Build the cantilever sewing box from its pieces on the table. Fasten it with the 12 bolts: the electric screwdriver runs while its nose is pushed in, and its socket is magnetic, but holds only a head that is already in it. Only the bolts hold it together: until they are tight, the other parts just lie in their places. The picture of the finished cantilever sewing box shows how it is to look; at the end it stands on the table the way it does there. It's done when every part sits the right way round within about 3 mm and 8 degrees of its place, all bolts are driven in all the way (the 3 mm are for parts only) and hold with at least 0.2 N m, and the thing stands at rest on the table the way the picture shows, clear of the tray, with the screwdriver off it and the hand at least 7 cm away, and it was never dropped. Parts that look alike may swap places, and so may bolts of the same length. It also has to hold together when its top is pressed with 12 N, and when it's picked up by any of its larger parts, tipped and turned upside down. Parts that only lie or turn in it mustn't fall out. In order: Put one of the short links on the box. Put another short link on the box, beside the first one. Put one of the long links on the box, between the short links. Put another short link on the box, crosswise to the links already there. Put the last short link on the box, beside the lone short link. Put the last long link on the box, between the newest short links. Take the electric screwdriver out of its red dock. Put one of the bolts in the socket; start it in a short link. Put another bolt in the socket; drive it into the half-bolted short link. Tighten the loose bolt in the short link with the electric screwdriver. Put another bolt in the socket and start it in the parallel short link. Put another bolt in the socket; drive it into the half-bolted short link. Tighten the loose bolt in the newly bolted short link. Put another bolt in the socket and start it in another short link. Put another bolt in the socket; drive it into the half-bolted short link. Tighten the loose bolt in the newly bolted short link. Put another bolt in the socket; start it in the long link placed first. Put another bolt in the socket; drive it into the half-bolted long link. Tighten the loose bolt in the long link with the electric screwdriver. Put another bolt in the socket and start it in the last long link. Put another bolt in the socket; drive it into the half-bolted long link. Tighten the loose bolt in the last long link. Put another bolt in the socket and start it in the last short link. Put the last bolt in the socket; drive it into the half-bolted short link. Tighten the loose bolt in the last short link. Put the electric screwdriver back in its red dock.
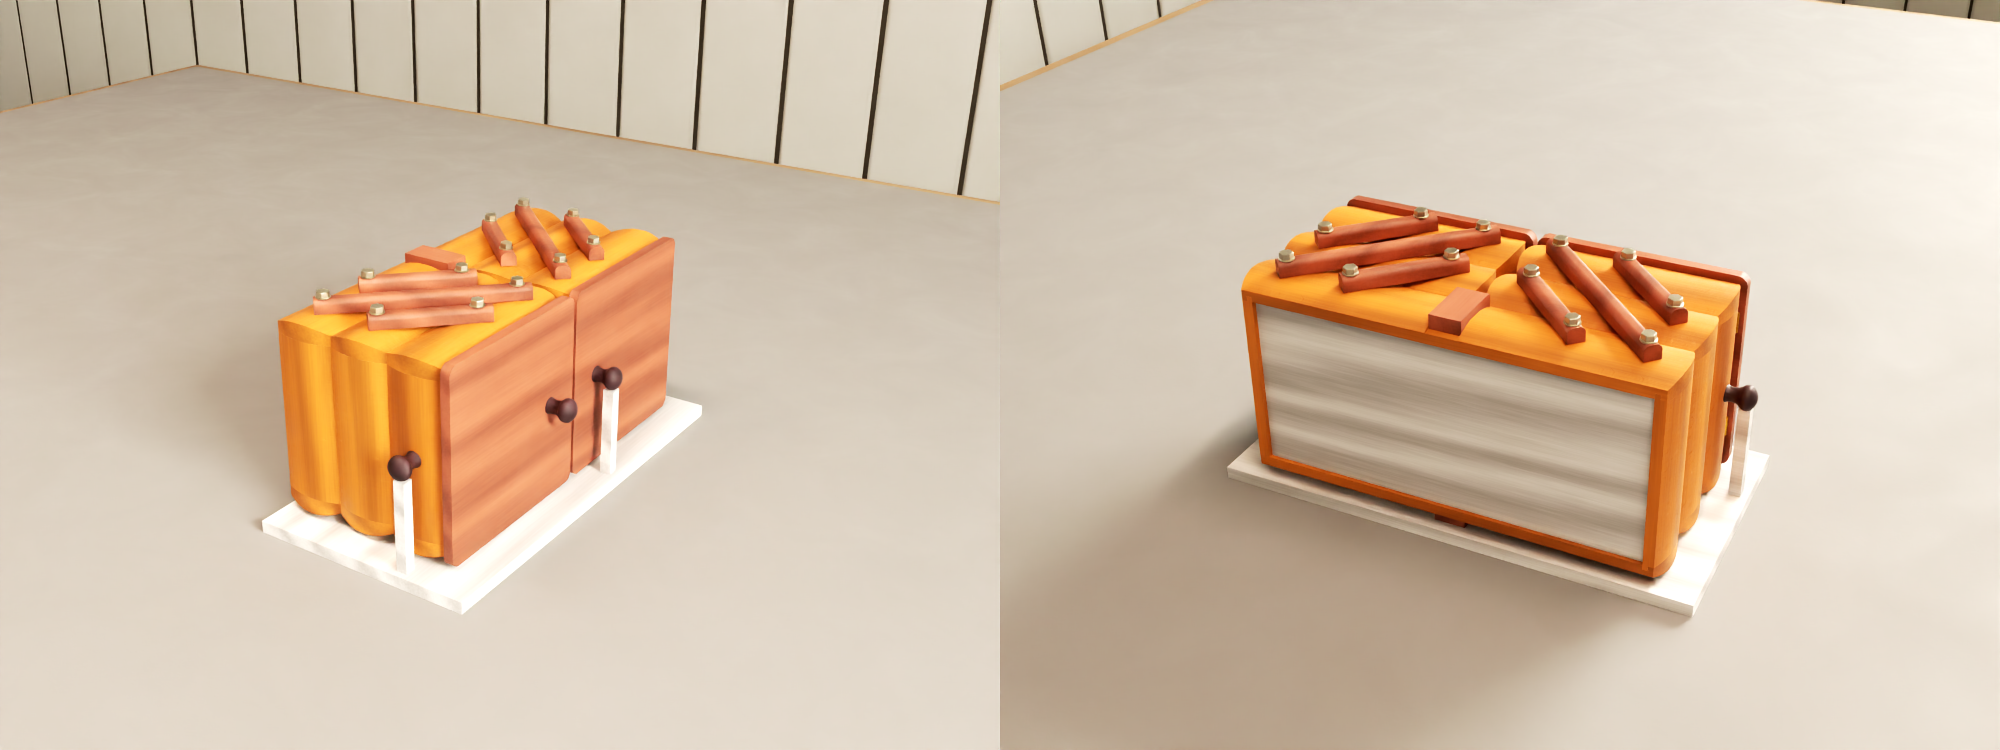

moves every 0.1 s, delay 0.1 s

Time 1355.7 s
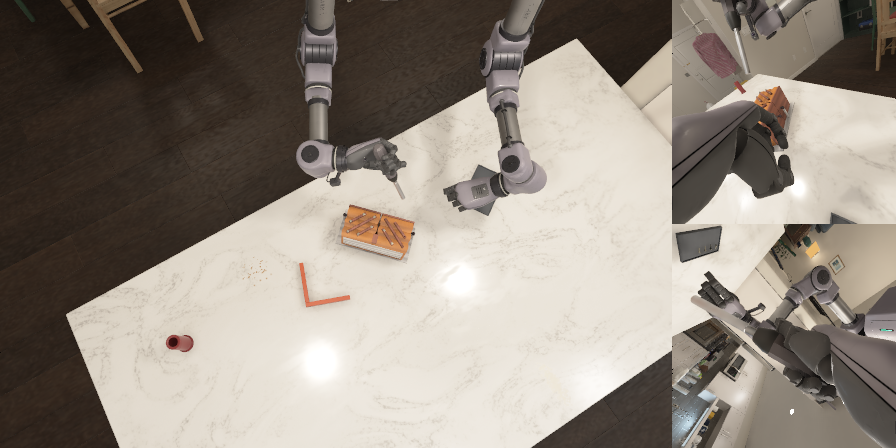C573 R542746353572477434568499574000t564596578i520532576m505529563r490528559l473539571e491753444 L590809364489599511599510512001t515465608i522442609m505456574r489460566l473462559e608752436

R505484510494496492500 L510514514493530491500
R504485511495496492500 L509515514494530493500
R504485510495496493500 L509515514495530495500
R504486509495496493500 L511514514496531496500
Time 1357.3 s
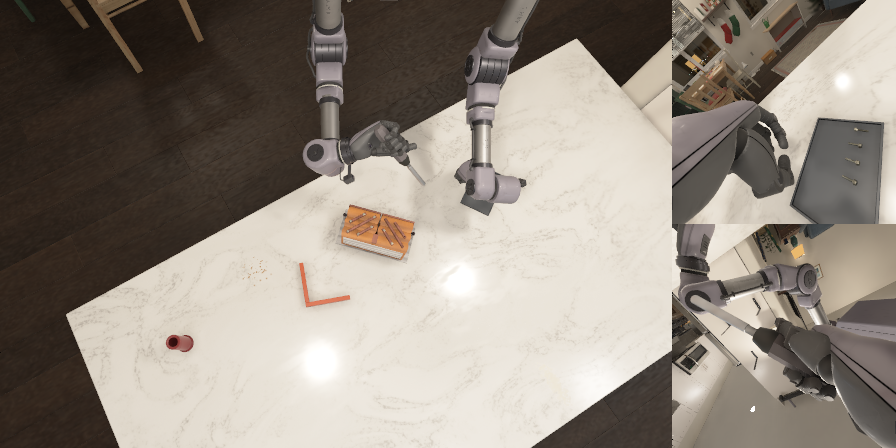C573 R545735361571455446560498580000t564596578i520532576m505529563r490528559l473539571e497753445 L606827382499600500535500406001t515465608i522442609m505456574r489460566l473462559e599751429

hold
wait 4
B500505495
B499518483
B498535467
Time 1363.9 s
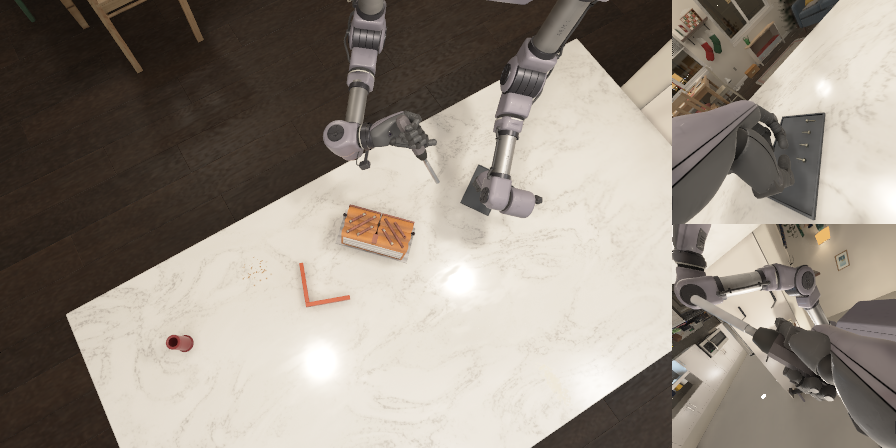C573 R555735364561455434573498568000t564596578i520532576m505529563r490528559l473539571e523753455 L621833375500600501520501402001t515465608i522442609m505456574r489460566l473462559e622751420

L503519499499499500500
L501512500
L500509499
L500508499
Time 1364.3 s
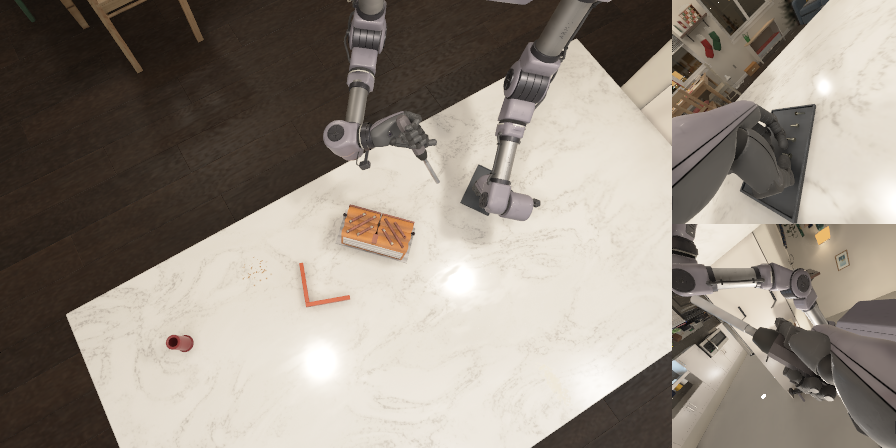C573 R555735364561455434573498568000t564596578i520532576m505529563r490528559l473539571e523753455 L622839374500600500520500402001t515465608i522442609m505456574r489460566l473462559e623750417

hold
hold
Lt500499501i500502501
L500503500t501498500i500501500
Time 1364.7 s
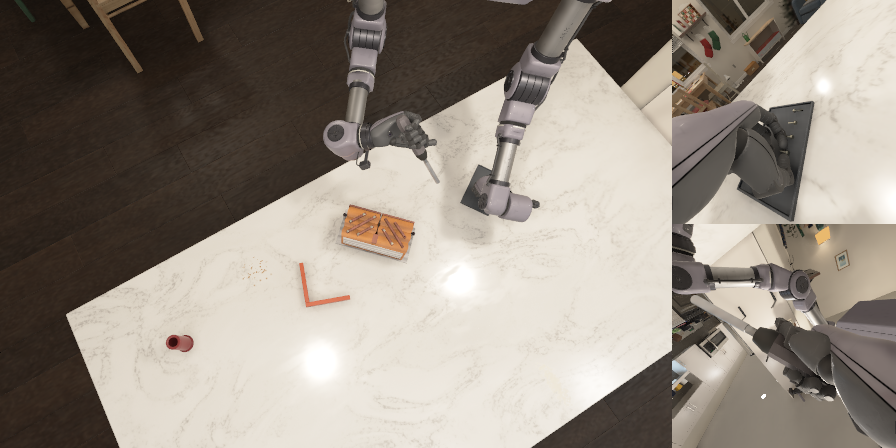C573 R555735364561455434573498568000t564596578i520532576m505529563r490528559l473539571e523753455 L622840374500600500520500402000t515464607i522443608m505456574r489460566l473462559e623750416

L499503500t501495498i500504498m500500497r500500497l500500498
Lt501493497i499506497
Lt501494498m500500497r500500497l500500497
Lm500500497r500500497
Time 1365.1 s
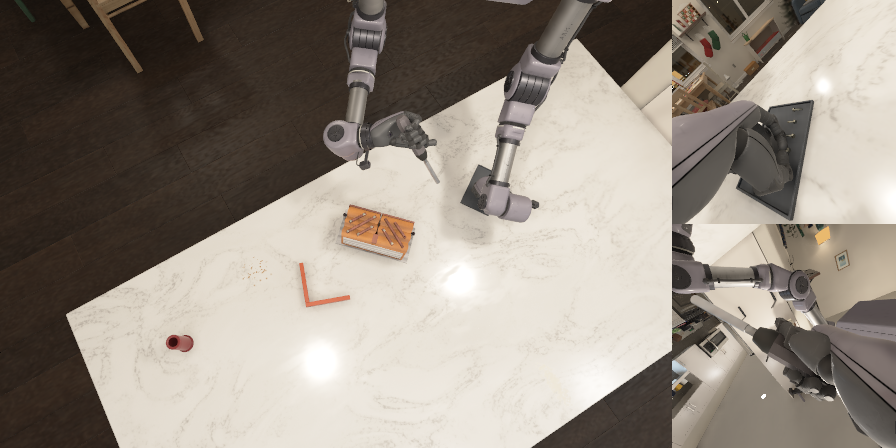C573 R555735364561455434573498568000t564596578i520532576m505529563r490528559l473539571e523753455 L622841374500600500520500402000t516459605i522447607m505456571r489460563l473462557e623750415

Lt501497500i500503500m500500497l500500498
Lt500500501i500500501m500500497r500500497l500500498
Lm500500497r500499498
Lm500500499l500499499
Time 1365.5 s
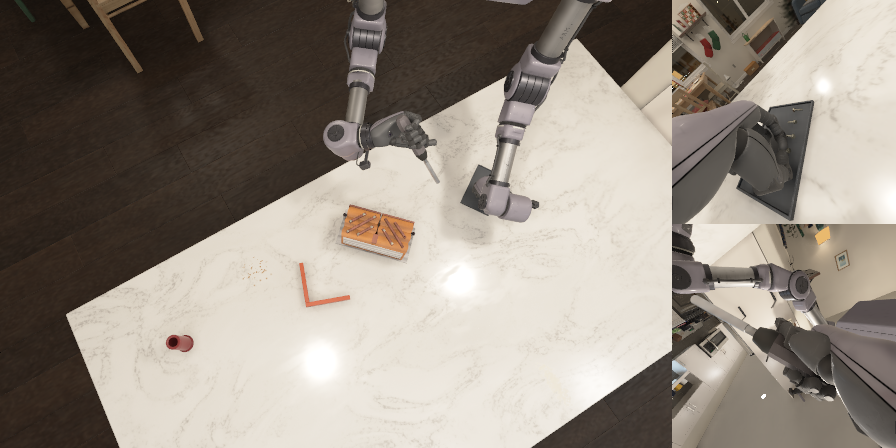C573 R555735364561455434573498568000t564596578i520532576m505529563r490528559l473539571e523753455 L622840374500600500520500402000t516459606i522447607m505456567r489460559l473462555e622750415

Li500501500r500499500
hold
Lm500500501r500500501
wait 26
L499500501
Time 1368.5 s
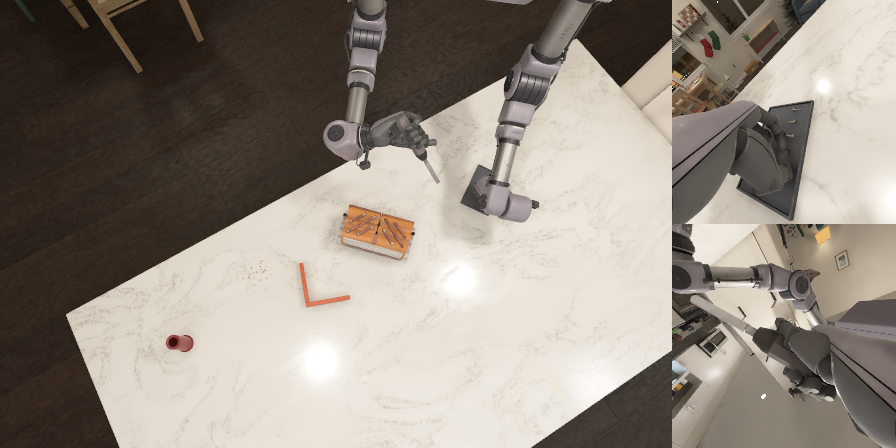C573 R555735364561455434573498568000t564596578i520532576m505529563r490528559l473539571e523753455 L622840374500600500520500402000t516459606i521447607m505456568r488459560l473461554e622750415

L499498501
L499493500t501499501i500502500
L499488499501499500500
L497484498503496500500t500498500
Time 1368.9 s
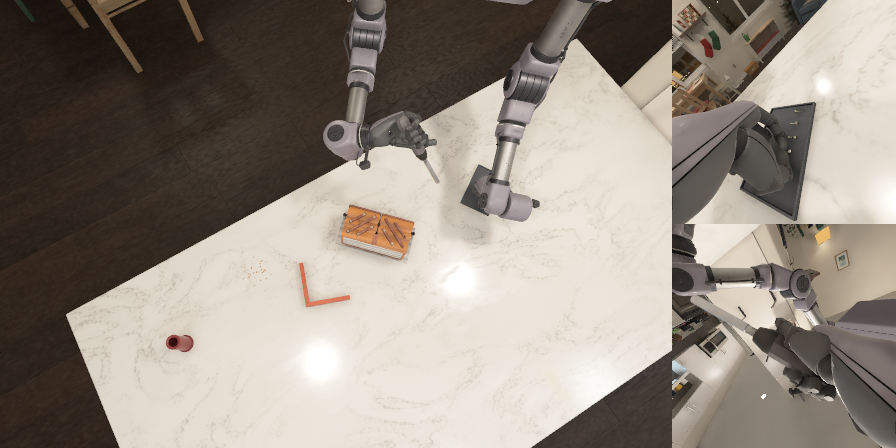C573 R555735364561455434573498568000t564596578i520532576m505529563r490528559l473539571e523753455 L621838374500600500521500402000t516459607i521447608m505456568r488459560l473461554e622750417

L494482495506491500500t500496499i500503499m500500499
L490481491510485500500t500496498i500504498r500499499l500500499
L487482487514480500500t501495498i500505498m500500498l500499499
L484483486517477500500m500500498r500499498
